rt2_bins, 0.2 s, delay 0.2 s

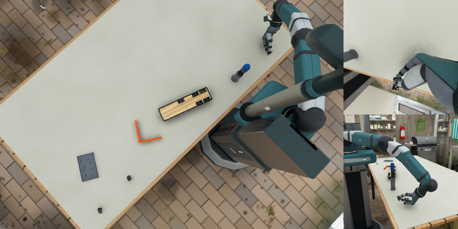R 372 302 52, -67 -73 -14, 2 17 -98, 0, tips 15 36 124, 17 55 126, 7 44 67. Base. Camera -402 329 1386, 8 7 -99, 71 -70 1

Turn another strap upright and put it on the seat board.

0 130 128 127 143 138 148 254 128 128 128 128 128 128 128 128 128 128 128 128
